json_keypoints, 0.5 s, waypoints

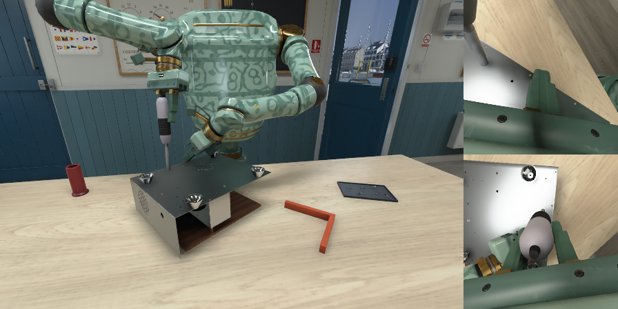R 371 -217 252, 25 -12 -96, -61 -79 -6, 31. L 335 -170 121, -40 -61 -69, -83 55 -1, 0. Base. Camera 981 -120 364, -93 13 -35, 14 99 -1
{"right": {"points": [340.7, -201.9, 367.7, 386.5, -196.4, 254.0, 355.3, -236.8, 250.9]}, "left": {"points": [382.7, -96.8, 203.0, 326.8, -164.3, 120.4, 343.5, -175.3, 120.6]}, "base": [0.0, 0.0, 0.000]}

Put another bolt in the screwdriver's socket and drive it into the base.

{"right": {"points": [341.4, -206.8, 365.5, 383.2, -198.3, 251.5, 358.2, -230.4, 247.3]}, "left": {"points": [383.7, -95.7, 192.6, 328.4, -160.8, 107.7, 345.1, -171.8, 107.7]}}
